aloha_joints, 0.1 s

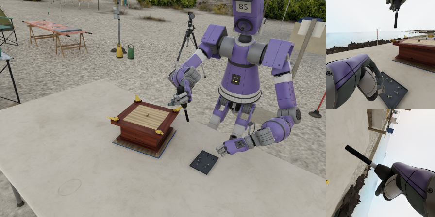R joints 64 22 -43 103 2 -55 -31, 655 -69 328, 86 -37 -35, 42 90 9, 0, tips 12 50 118, 20 32 117, 6 41 73, -10 38 71. L joints 31 31 -15 90 77 -52 -15, 492 136 84, -5 -59 -81, -91 36 -21, 0, tips 17 -39 106, 19 -52 108, 7 -44 68, -10 -41 61. Torso joints 474. Base. Camera 1339 376 763, -71 -50 -49, -61 79 7
[0.542, 0.542, -0.261, 1.579, 1.345, -0.905, -0.265, 0.00, 0.017, -0.039, 0.106, 0.019, -0.052, 0.108, 0.007, -0.044, 0.068, -0.010, -0.041, 0.061, 1.124, 0.385, -0.755, 1.806, 0.043, -0.959, -0.548, 0.00, 0.012, 0.050, 0.118, 0.020, 0.032, 0.117, 0.006, 0.041, 0.073, -0.010, 0.038, 0.071, 0.474, 0.000, 0.000, 0.000]

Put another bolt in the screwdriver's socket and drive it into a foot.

[0.446, 0.538, -0.168, 1.658, 1.353, -0.854, -0.005, 0.00, 0.018, -0.041, 0.106, 0.019, -0.049, 0.106, 0.007, -0.044, 0.068, -0.010, -0.041, 0.061, 1.104, 0.345, -0.763, 1.806, 0.095, -0.954, -0.481, 0.00, 0.029, 0.070, 0.106, 0.022, 0.022, 0.110, 0.006, 0.042, 0.070, -0.010, 0.039, 0.065, 0.475, 0.000, 0.000, 0.000]
